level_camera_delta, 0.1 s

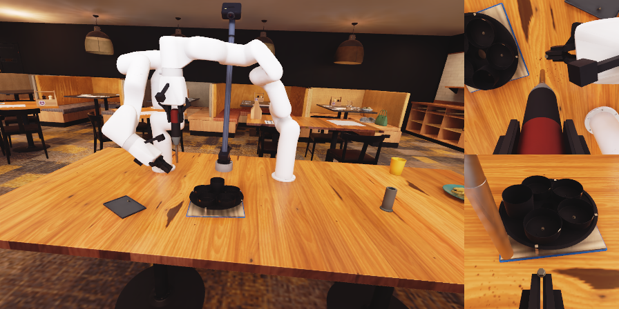R -258 351 897, 82 57 -7, -9 0 -100, 2. L -218 145 919, 3 100 3, -96 2 27, 37. Camera 488, 1 30 95, 100 -4 0

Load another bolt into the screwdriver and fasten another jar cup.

R500500500500500500498 L493498489500484500463
